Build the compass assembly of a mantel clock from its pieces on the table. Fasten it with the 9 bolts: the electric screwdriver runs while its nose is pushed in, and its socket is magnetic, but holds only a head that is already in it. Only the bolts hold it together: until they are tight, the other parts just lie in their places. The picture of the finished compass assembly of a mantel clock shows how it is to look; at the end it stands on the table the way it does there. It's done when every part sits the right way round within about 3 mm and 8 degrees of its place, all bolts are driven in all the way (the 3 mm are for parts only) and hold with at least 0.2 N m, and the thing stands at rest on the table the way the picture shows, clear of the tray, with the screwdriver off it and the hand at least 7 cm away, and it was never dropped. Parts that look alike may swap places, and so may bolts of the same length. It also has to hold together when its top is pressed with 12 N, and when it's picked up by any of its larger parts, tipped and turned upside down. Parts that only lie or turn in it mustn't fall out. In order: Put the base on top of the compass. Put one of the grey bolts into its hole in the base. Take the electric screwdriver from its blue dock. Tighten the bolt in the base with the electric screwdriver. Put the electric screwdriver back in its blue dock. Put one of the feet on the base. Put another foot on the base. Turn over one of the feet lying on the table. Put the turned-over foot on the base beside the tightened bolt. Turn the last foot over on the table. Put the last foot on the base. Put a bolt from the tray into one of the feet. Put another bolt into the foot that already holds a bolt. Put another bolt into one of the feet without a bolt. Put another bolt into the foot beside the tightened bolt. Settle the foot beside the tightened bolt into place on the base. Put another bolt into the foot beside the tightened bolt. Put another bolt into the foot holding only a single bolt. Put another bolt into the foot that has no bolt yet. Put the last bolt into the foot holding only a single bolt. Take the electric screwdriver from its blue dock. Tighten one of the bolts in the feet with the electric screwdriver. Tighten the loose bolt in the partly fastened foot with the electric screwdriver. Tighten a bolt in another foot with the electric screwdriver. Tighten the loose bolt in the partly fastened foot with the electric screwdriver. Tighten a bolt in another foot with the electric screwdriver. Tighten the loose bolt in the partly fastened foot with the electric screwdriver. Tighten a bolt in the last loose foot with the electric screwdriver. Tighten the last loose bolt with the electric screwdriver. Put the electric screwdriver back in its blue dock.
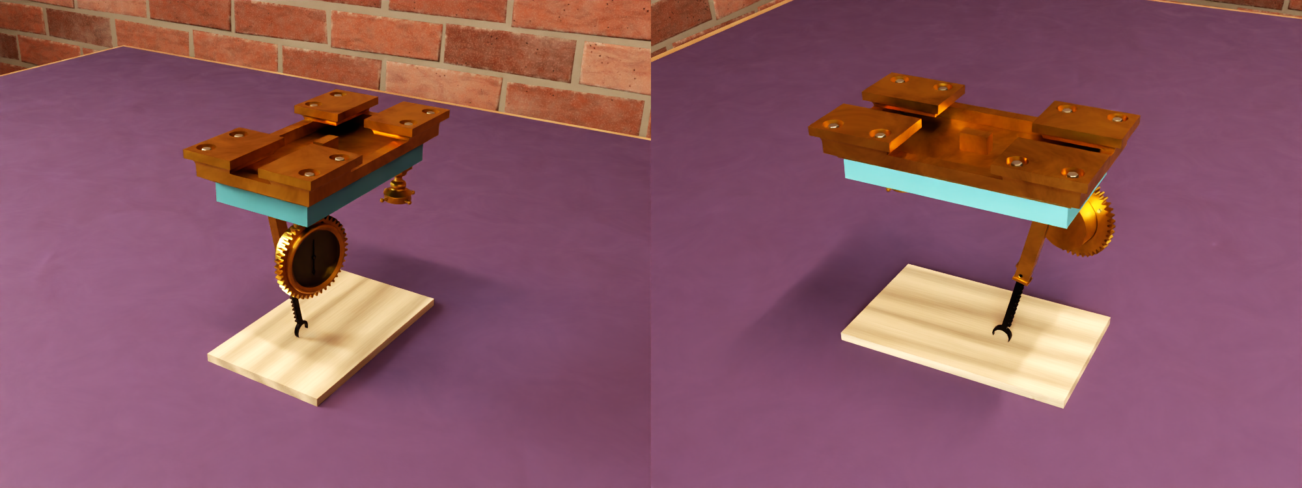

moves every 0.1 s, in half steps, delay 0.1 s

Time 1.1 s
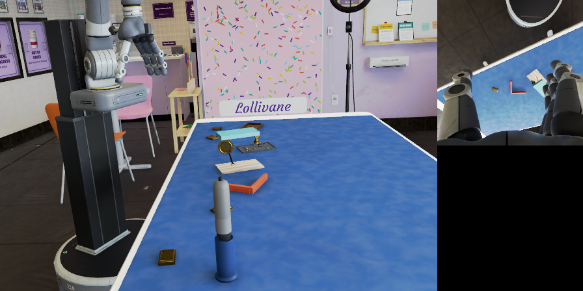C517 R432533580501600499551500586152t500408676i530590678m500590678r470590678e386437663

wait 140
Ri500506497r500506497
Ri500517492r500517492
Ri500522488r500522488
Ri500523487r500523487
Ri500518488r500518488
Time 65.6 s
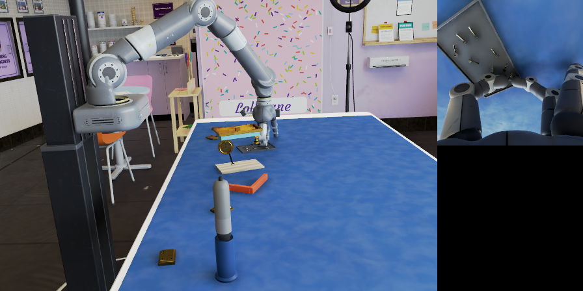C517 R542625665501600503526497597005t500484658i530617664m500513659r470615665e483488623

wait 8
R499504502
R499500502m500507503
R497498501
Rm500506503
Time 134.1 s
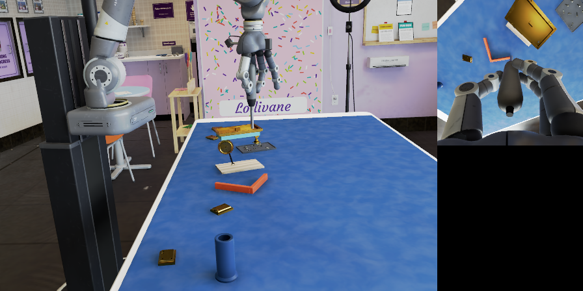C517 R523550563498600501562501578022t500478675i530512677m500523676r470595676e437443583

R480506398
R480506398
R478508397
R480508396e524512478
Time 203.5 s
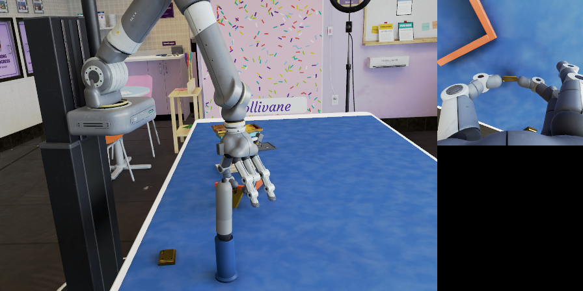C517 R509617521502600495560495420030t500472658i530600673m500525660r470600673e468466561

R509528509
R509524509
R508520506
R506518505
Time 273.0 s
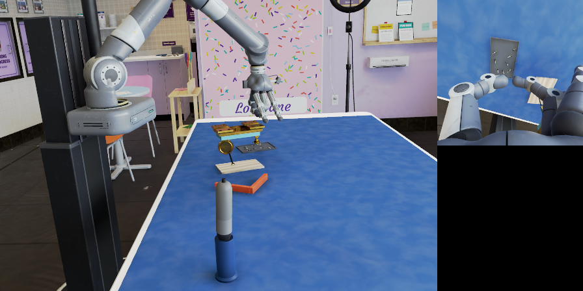C517 R533596650499600499547500412007t500484658i530624657m500514660r470624658e462465620

R477580498502430501500
R476580500502432501500
R480574500502448501500
R490564498502466501500
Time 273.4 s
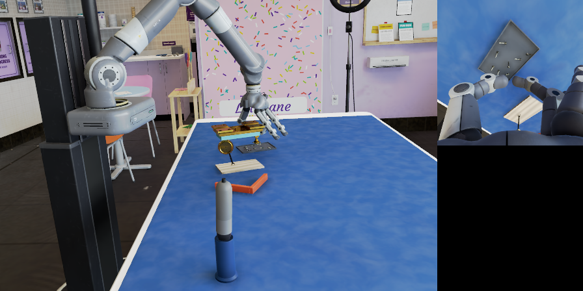C517 R528614649498600499583501444007t500484658i530624657m500514660r470624658e470472619

R498546499502482501500
R501530498
R500514500501500498500
hold
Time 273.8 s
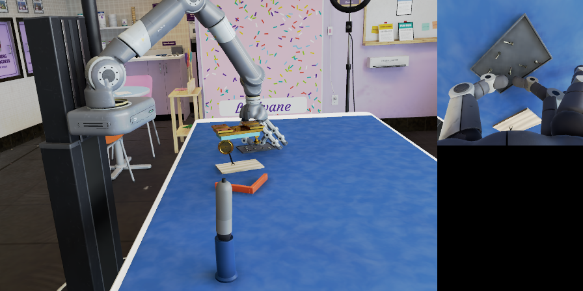C517 R528621649498600500587501452007t500484658i530624657m500514660r470624658e474476619

hold
hold
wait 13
R502506501
R501514503
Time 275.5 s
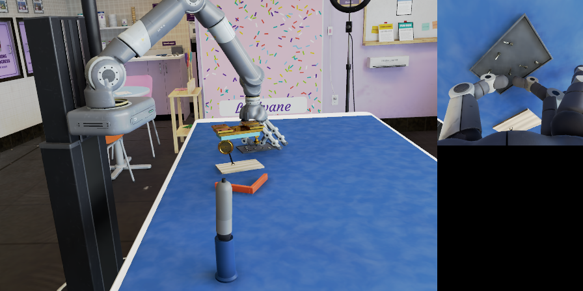C517 R528621649499600500587501451007t500484658i530624657m500514660r470624658e474476619

R501518503
R501516503e509512500
R501510503
hold
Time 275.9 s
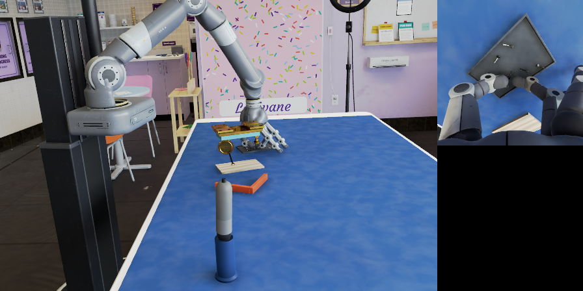C517 R529625650499600500587501451007t500484658i530624657m500514660r470624658e475479620

hold
hold
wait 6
R498498499
hold
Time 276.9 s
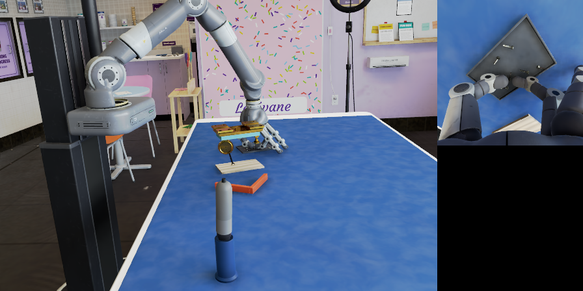C517 R528625650499600500587501451007t500484658i530624657m500514660r470624658e475479620

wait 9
Rt500505500m500496500
hold
Rt500505500m500496500
Rt500504500m500495500
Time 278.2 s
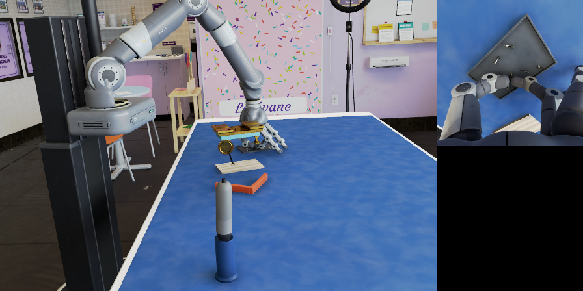C517 R528625650499600500587501451000t500488658i530624657m500511660r470624658e475479620

Rt500499500m500499500
Rt500500499i500496503m500497498r500498501
Ri500493506r500496503
Rt500503498i500492506m500497498r500496504
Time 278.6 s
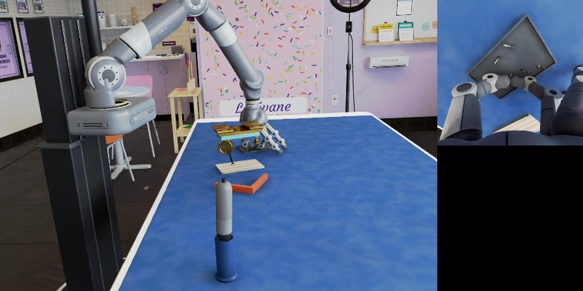C517 R528625650499600500587501451000t500487658i530621660m500510660r470619662e475479620

Ri500493505m500497499r500498501
Ri500493505
Ri500495504r500499500
Rr500494504
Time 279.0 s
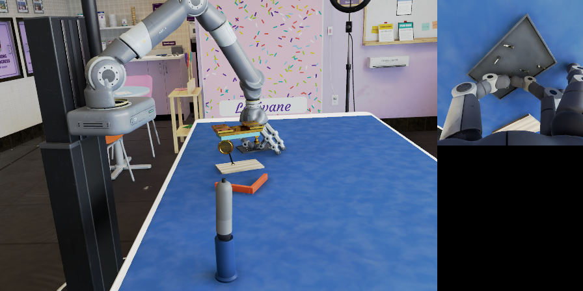C517 R528625650499600500587501451000t500488658i530614665m500510660r470617663e475479620

hold
Ri500497502
hold
hold
R499494502i500497502m500496498r500496502
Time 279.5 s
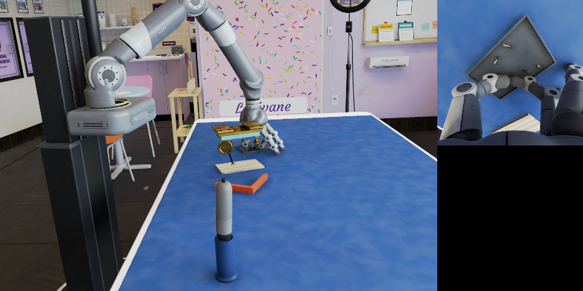C517 R529625650499600500587501451000t500488658i530612667m500510660r470612666e475479620

R496486503i500495503r500495503
R491482505492510503500i500495503r500495503
R481480509480524504500
R470484517470536508500i500498502r500498502
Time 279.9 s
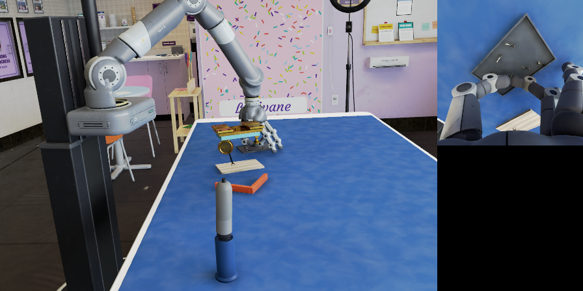C517 R526621651497600493583499444000t500488658i530607670m500510660r470607669e471477625

R462490520461544513500i500498501r500498501
R459496521458548518500
R459496523459548523500
R458498520462548529500
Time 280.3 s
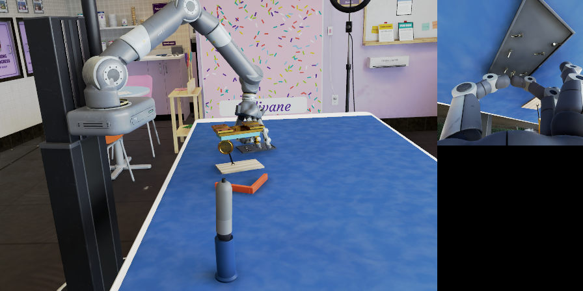C517 R517619655478593469559488420000t500488658i530605671m500510660r470605671e468488641

R454500518465546532500
R457506515471540533500
R463510513479534530500
R475514506488524521500
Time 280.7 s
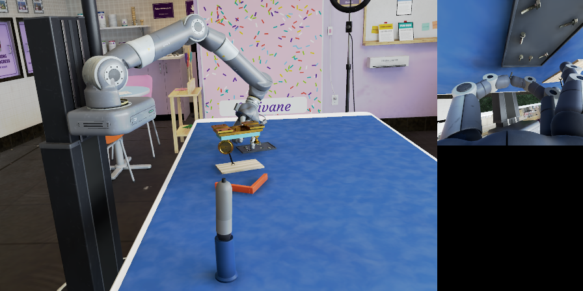C517 R507620659448577463536480409000t500488658i530605671m500510660r470605670e474507646

R489518499495510511500
R496514498
hold
hold
